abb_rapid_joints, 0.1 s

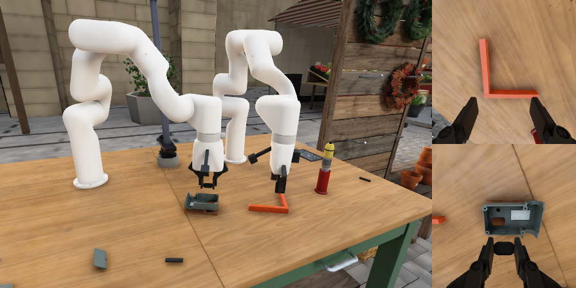R joints 56 16 -7 120 3 43 76, 387 49 93, 0 0 -100, -47 -88 0, 33. L joints 47 5 -39 137 5 39 -114, 481 269 92, 0 0 -100, -88 47 0, 80. Camera 1054 -230 480, -86 39 -33, 41 91 3
T_ROB_R: MoveAbsJ [55.9,16.4,-7.0,120.2,2.8,43.4,75.6], vmax, fine, tool0;
T_ROB_R: g_MoveTo 32.9;
T_ROB_L: MoveAbsJ [47.1,5.4,-38.8,136.8,5.4,39.1,-113.9], vmax, fine, tool0;
T_ROB_L: g_MoveTo 80.0;

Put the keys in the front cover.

T_ROB_R: MoveAbsJ [55.3,17.1,-7.1,120.2,3.0,42.8,74.6], vmax, fine, tool0;
T_ROB_R: g_MoveTo 24.9;
T_ROB_L: MoveAbsJ [47.1,5.4,-38.8,136.8,5.5,39.2,-113.9], vmax, fine, tool0;
